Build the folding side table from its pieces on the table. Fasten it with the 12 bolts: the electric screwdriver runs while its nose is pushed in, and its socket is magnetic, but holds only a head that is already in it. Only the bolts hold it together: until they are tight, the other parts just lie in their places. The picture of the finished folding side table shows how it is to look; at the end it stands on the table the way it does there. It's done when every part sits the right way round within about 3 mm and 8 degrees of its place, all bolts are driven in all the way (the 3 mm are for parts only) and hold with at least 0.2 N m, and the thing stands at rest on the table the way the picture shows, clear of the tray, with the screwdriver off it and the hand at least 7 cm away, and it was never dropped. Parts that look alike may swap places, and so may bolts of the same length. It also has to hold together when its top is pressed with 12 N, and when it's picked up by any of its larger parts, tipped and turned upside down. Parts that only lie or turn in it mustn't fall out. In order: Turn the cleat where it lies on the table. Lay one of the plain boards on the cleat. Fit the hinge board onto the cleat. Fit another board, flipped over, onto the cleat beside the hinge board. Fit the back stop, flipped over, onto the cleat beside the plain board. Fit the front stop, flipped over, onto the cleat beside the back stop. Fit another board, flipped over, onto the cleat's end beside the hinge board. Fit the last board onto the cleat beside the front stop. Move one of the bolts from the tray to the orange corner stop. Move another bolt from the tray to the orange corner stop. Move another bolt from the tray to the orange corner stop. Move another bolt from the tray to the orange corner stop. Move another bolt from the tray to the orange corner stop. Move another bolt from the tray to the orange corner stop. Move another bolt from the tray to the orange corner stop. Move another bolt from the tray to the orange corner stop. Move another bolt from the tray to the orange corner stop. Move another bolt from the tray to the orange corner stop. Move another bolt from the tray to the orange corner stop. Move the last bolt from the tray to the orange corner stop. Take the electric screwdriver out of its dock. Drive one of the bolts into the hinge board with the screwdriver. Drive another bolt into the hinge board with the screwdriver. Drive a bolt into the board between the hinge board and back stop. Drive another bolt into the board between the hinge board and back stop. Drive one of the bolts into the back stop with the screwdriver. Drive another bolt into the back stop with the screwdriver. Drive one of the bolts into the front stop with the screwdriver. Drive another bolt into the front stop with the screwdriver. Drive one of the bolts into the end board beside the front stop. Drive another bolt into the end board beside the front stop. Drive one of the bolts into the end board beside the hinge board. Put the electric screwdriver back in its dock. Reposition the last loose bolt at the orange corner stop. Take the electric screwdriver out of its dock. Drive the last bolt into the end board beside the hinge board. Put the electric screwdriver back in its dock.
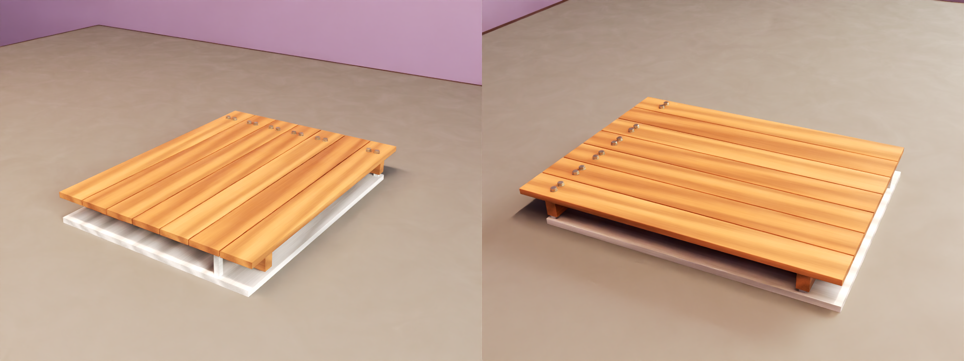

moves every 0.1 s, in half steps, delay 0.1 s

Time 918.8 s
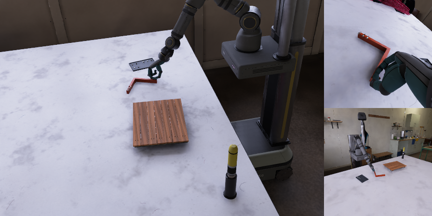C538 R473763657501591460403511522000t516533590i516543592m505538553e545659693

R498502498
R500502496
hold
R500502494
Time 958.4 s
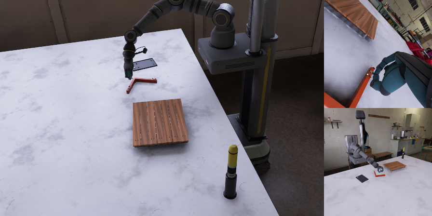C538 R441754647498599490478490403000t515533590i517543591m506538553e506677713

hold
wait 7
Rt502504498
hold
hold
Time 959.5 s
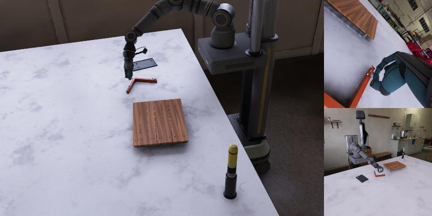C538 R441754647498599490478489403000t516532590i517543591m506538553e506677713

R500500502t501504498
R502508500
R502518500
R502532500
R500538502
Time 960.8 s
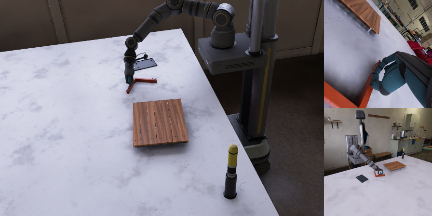C538 R440763647498599490477489403000t516532590i517543591m506538553e504683713

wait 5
R500500500
hold
R500502500
hold
hold
hold
R500502502
R498502502
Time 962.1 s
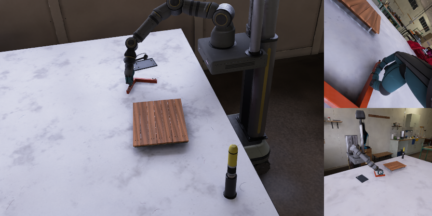C538 R440763647498599490477489403000t516532590i517543591m506538553e504683713

R496502502
R494502502
R494502500
R494502502
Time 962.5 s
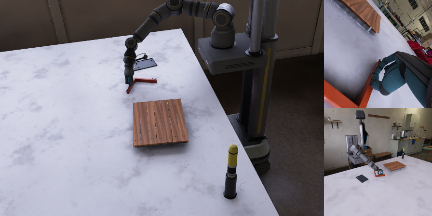C538 R440764647498599490477489403000t516532590i517543591m506538553e504683712

R496500500
Rt500503499
Rt500501499i500499499
Rt500499500i500501500
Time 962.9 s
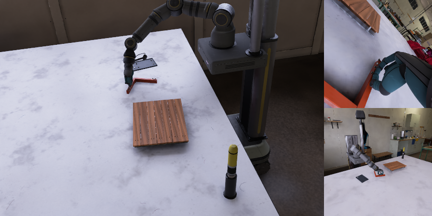C538 R439764647498599490477489403000t516532590i517543591m506538553e504684712

hold
Rt500498500i500502500
R500500502t500497500i500503500
Rt500496500i500503500
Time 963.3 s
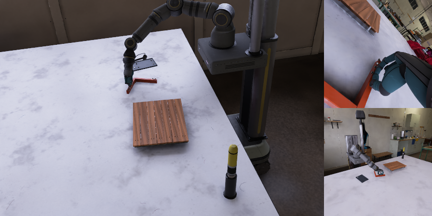C538 R439764647498599490477489403000t516531590i517545591m506538553e504684712

Rt500496501
Rt500496501
hold
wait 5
Rt500498501
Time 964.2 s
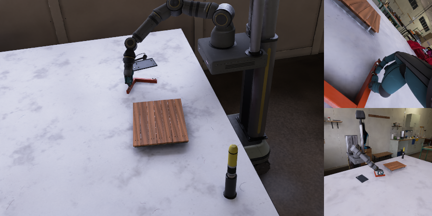C538 R439764647498599490477489403002t516528590i517547591m506538553e504684712

Rt500498502
hold
hold
hold
hold
hold
hold
hold
hold
hold
Rt500499501
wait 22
R500500500
R500496500t500498501i500501500
R500486500t499495501i499505501m500499504
R504470500500498500500i499505500m500499506
R508456505500500498500t499498500i499503500m500499506
R513448515500502494500t499502500i498501500m500500505
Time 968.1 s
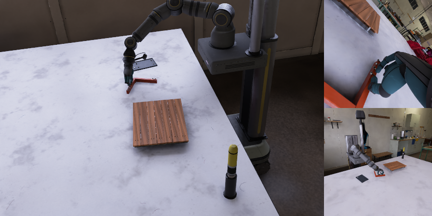C538 R439762647498599490477489403006t516524591i517551592m506537556e504683712

R513454541497508488500t499503499
R511466569495516480500m500500502
R507480600492526476500
R506492620490536475500
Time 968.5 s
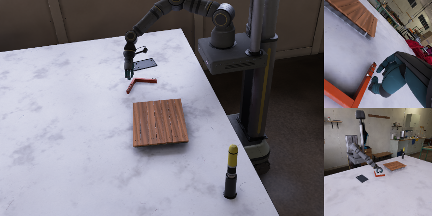C538 R442755653503599488472490405005t515526591i515552592m506537561e507676718

R507498632490546477500m500500501
R507500636491552479500
R507498634493560484500
R509498628493564488500
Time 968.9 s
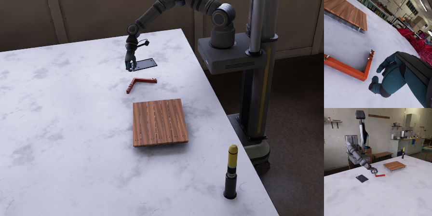C538 R443754670511598482452490413004t515527590i515552592m506536562e512674727

R510498622496568494500
R512502617498568500500
R511510605500566504500
R510518594502560506500
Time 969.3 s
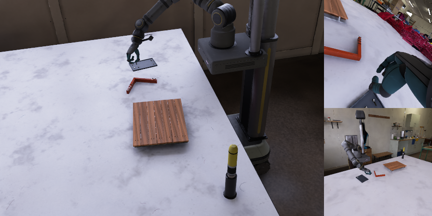C538 R444754691506597475422490439004t515527590i515552592m506536562e524668738

R509522570502548504500
R505524548502532504500
hold
R501512510
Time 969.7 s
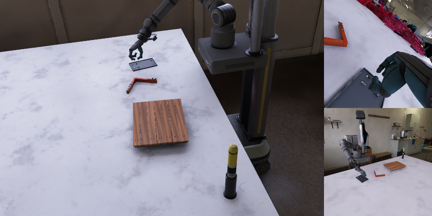C538 R445757702498597476410488459004t515527590i515552592m506536562e528667742

R500504502502502500500
hold
hold
hold
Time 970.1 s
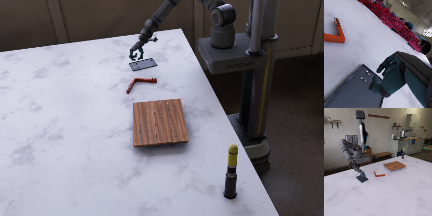C538 R445758703497597476409488461004t515527590i515552592m506536562e529668742

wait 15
R500502500
R502510496500502498500
R503522492502504496500
R505534486502506494500
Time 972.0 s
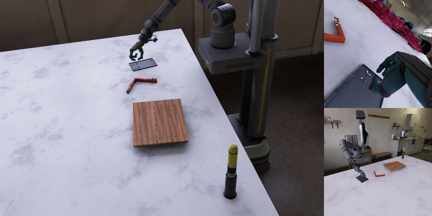C538 R445758703497597477408488461004t515527590i515552592m506536562e528668742

R507542483503508492500
R505542486
R503536490
R502528494
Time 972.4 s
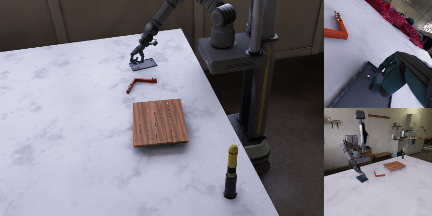C538 R446765700500598478407492465004t515527590i515552592m506536562e525670740

R500518498
R500510500
hold
hold
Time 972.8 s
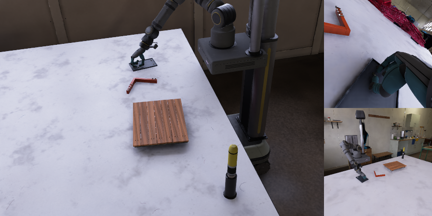C538 R447768700501598478407493465004t515527590i515552592m506536562e524672741

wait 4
Rt500499501
hold
hold
R500502500
hold
Rt500501501i501498500
Rt500504501i501495500
Rt500504500
Ri500495500
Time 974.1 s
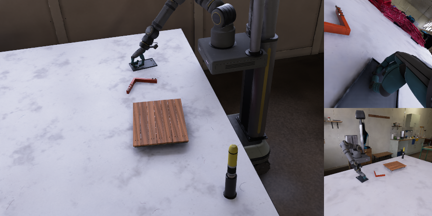C538 R447768700501598478407493465001t515529590i516549592m506536562e524671741

Rt499503500i500495500
Ri500495499
Rt500503500
Rt500499500i500499499
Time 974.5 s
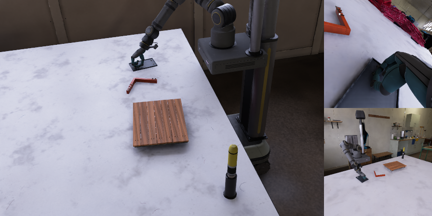C538 R447768700501598478407493465000t515533590i516544592m506536562e524672741

Rt500501499i500497498m500500499
Rt501502499i501496498m500500497
hold
Rt501504499i501496498m500500497
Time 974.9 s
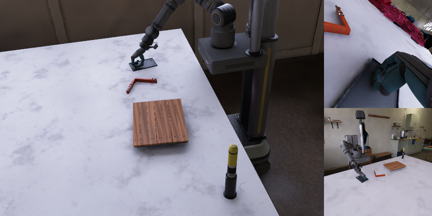C538 R447768700501598478407493465000t515532590i516543592m506537560e524672741

Rt500504498m500500497
hold
Rm500500497
hold
R500498500m500500497
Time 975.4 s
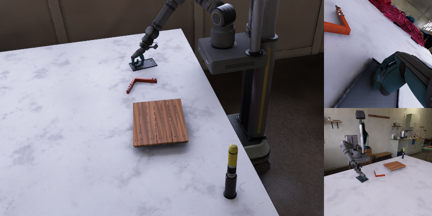C538 R447768700501598478407493465000t515532590i516543592m506537556e524672741

R500494500500502498500
R500488500m500501498
R500474500
R500462500t501504498m500501499
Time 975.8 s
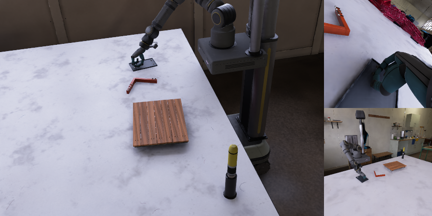C538 R447767700501598478406493466000t515533590i516543592m506537554e524671740

R500454498
R500458498
R500472498
hold
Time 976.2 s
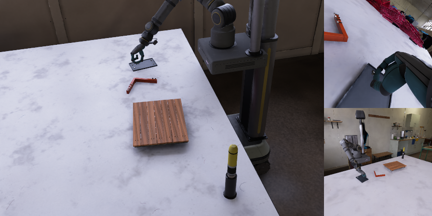C538 R447761700501598478406493466000t515533590i516543592m506538553e526666739

hold
R500498500
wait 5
R500496496500498500500
R497490486502494498500
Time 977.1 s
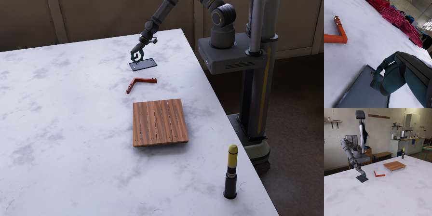C538 R447760700501598478406494466000t515533590i516543592m506538553e526664738

R494478468504484494500
R488466445507470491500
R484460419509458489500e464480440
R485466401509448491500
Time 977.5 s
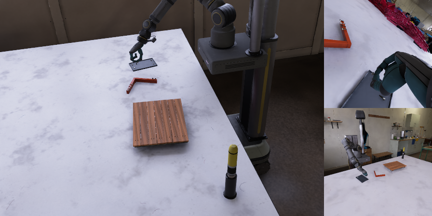C538 R446756693507598481411498454000t515533590i516543592m506538553e523661732

R486476389510442493500
R490488384508438499500
R490494382506436506500
R490498386503436512500
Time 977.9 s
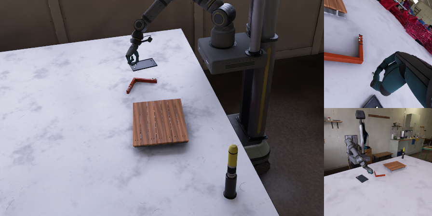C538 R444753676514598489430502429000t515533590i516543592m506538553e515664724

R491498392499436518500
R493496398496438522500
R496496406494442526500
R497500420494448524500
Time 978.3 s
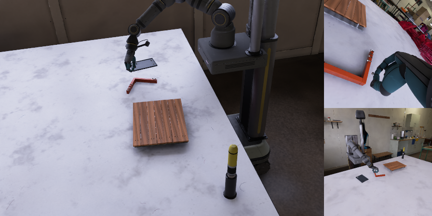C538 R442752660506599492458496410000t515533590i516543592m506538553e510670719

R498506436493460520500
R497510458495474514500
R498510476497486508500
R499508490
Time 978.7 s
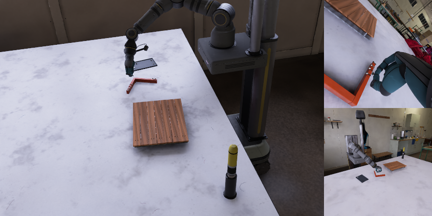C538 R442754652499599490475490404000t515533590i516543592m506538553e507676717

hold
hold
hold
hold
Rt502504498
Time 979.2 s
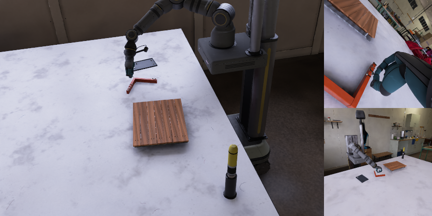C538 R442754651498599490476490403000t515533590i516543592m506538553e507676717

hold
hold
hold
hold
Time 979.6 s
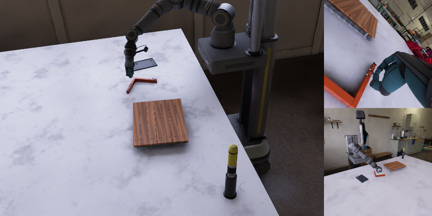C538 R442754651498599490476490403000t516532590i516543592m506538553e507676717

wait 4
R500500500
R502506500500498502500
R502516500
R502528500
R500538500
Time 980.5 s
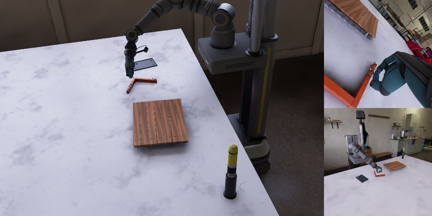C538 R442755651498599490477490403000t516532590i516543592m506538553e507677717

R498538500500498500500
R498534502
R498524502
R500516502
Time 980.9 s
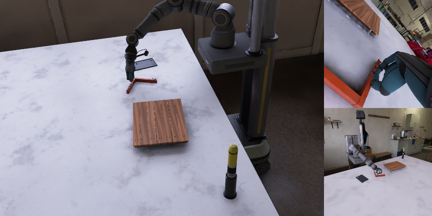C538 R442761651498599490477489403000t516532590i516543592m506538553e506681716

hold
hold
hold
hold
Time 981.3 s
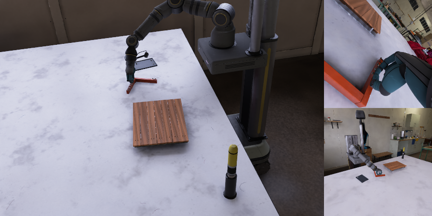C538 R442763651498599490478490403000t516532590i516543592m506538553e505682716

Rt500505497
hold
hold
hold
hold
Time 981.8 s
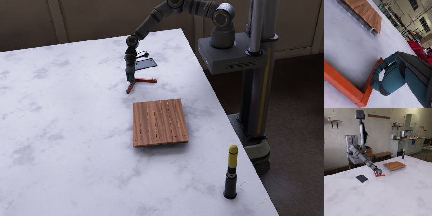C538 R442763651498599490478490403000t516532590i516543592m506538553e505682716

hold
R500500500i500497499
hold
R500502500
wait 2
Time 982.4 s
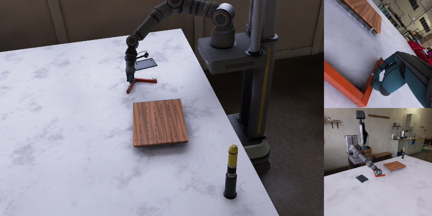C538 R442763651498599490478490403000t515533590i516543592m506538553e505682716

R498502502
R496502502
hold
R494500500
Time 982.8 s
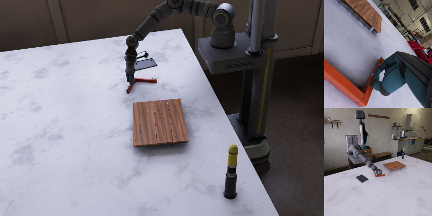C538 R441763651498599490478489403000t515533590i516543592m506538553e505682716

R494500502t501504498
R494502502
Ri501496498
Ri501497498
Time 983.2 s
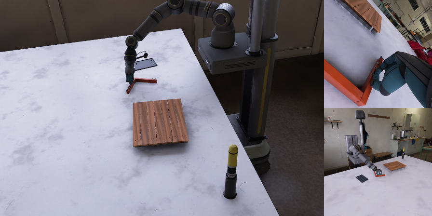C538 R441764651498599490478489403000t516533590i516543592m506538553e505683716

Rt500502499i500498499
Rt499500500i499500500
Rt500499500i500501500
Rt500498500i500502501
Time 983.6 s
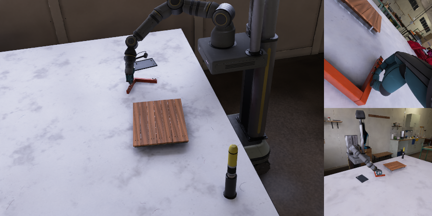C538 R440764652498599490478490403000t515532590i516544592m506538553e505683716

Rt500497500i499503501
Rt500497500i499504501
Rt500499500i499504501
Rt500501500i499504501
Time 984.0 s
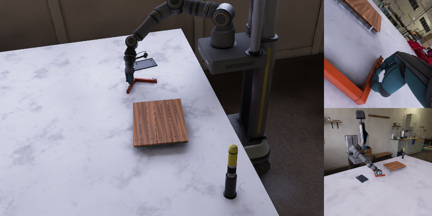C538 R440764652498599490478490403000t515529590i515546592m506538553e505683716

hold
hold
hold
Ri500502500
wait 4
Ri499500501e500492494
hold
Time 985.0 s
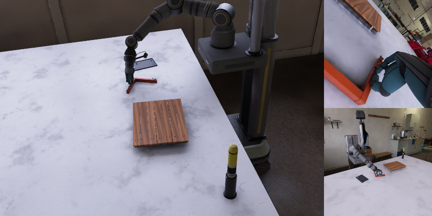C538 R440764652498599490478489403001t515530590i515549592m506538553e505683715

Ri500499501
hold
hold
Ri500499500
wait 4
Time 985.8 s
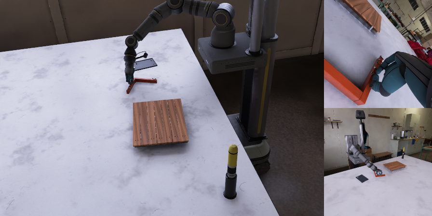C538 R440764652498599490478489403000t515530590i515547592m506538553e505682715

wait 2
Ri500499500
hold
R500500500
R500498500
R500492500t500498500i499503500m500500501
R502478500t500497500i499506500m500499504
R504464502500502500500i499505499m500500505
R509452507500504498500i500502499m500500505
R509450521498506494500t499499500m500500505
